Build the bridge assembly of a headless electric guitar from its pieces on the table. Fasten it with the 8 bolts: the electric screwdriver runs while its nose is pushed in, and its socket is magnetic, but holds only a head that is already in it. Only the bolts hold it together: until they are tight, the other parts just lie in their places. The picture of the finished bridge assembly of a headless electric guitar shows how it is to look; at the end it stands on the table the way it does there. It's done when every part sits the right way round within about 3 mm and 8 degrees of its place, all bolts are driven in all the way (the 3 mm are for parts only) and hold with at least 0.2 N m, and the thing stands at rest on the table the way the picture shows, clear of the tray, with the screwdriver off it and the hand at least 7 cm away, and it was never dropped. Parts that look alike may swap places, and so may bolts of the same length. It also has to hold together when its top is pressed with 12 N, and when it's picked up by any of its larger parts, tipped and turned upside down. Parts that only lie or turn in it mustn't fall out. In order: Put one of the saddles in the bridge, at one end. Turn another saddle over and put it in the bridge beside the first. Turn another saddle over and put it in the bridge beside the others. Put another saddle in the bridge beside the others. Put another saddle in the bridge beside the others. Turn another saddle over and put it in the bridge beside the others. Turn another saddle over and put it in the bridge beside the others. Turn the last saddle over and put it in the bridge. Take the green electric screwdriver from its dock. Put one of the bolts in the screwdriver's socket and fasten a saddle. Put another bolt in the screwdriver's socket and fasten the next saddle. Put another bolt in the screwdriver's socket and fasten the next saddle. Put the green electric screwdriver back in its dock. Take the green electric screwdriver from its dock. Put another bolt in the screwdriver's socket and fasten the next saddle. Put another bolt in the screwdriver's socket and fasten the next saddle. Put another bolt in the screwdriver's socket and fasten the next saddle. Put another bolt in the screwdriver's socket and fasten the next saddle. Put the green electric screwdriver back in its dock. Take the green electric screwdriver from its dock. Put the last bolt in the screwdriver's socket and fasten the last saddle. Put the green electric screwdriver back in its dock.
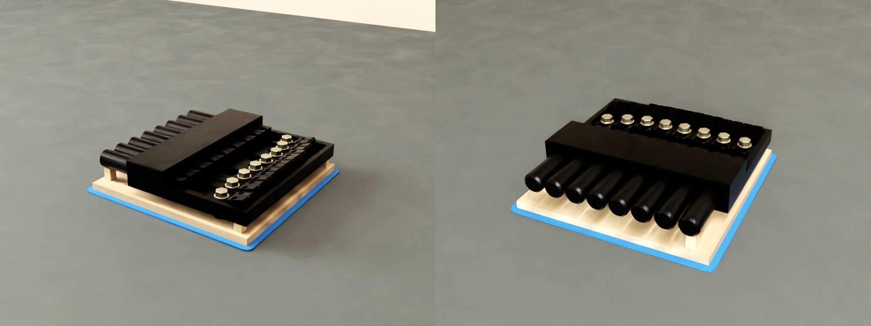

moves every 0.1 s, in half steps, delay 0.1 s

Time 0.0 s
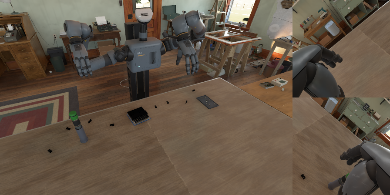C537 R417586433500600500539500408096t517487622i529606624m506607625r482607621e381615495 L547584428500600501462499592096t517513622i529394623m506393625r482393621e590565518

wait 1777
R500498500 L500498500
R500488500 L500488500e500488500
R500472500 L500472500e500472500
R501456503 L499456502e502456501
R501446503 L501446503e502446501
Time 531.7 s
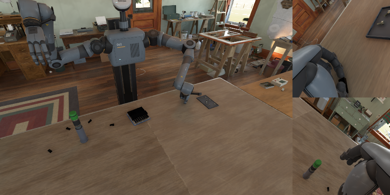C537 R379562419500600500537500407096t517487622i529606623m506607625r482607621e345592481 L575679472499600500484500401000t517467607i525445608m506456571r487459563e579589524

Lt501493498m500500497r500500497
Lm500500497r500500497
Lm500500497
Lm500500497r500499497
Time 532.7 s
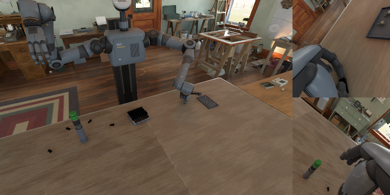C537 R379563419500600500537500407096t517487622i529606623m506607625r482607621e345592481 L575679471499600500484500401001t517467607i525445608m506455564r487458557e579589524

L501494498
L501486498
L500480500
L499474502
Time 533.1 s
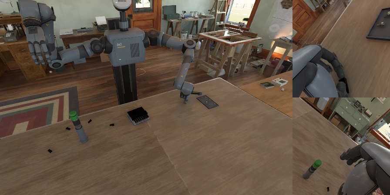C537 R380563419500600500537500407096t517487622i529606623m506607625r482607621e345592481 L575678471499600500484500401001t517467608i525445609m506455563r486457556e579589524

L502470501
L500478500
hold
hold
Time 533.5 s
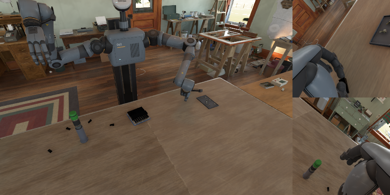C537 R379562419500600500537500407096t517487622i529606623m506607625r482607621e345592481 L575672471499600500484499401001t517467608i525445609m506455563r486457556e580586526

L500500500
hold
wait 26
L498494499
L485478495500496500500
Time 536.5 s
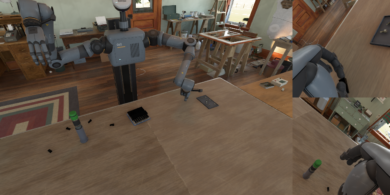C537 R379563419500600500537500407096t517487622i529606623m506607625r482607621e345592481 L575672471499600500484500401001t517467608i525445609m506455563r486457556e580586525

L465462489500490500500
L436454481500484500500i500506496
L414458473500480500500
L401470471500476500500e483498460
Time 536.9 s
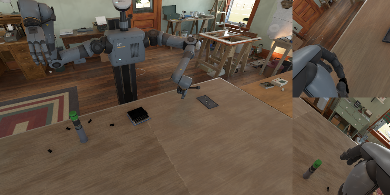C537 R380562419500600500537500407096t517487622i529606623m506607625r482607621e345592481 L565664469500600499493499400001t517467608i525445608m506455563r486457556e580584524

L397482470502474501500
L396492469502474501500
L392498467499472502500
L393502470499472502500
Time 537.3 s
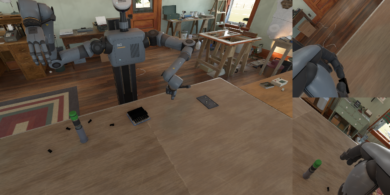C537 R379563419500600500537500407096t517487622i529606623m506607625r482607621e345592480 L543661462500600500512500401001t517467608i525445608m506455563r486457556e575586515

L394500468499474502500i500505497e462514453
L394500468500474500500
L390498467499474502500
L391500469499474502500e456516456
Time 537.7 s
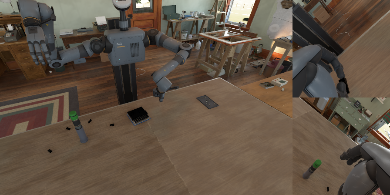C537 R379563419500600500537500407096t517487622i529606623m506607625r482607621e345592481 L520661456500600500531500405001t517467608i525445608m506455563r486457556e567589504

L393500470499474502500
L396502469500474500500
L398504468499472502500e447512461
L396510467497472501500
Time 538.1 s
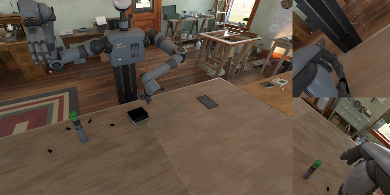C537 R379562419500600500537500407096t517487622i529606623m506607625r482607621e345592481 L497661450500600501549501413001t517467608i525445608m506455563r486457556e556593495

L403516468497476501500
L422520474497480501500
L446524483497486501500
L475528491
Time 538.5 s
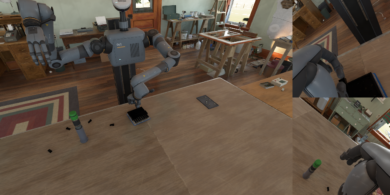C537 R379563419500600500537500407096t517487622i529606623m506607625r482607621e345592481 L478665444500600501563500422000t517467608i525445608m506455563r486457556e544597488

L495530498499498502500
L500526500i500505498
L499520502
L502510501498500499500
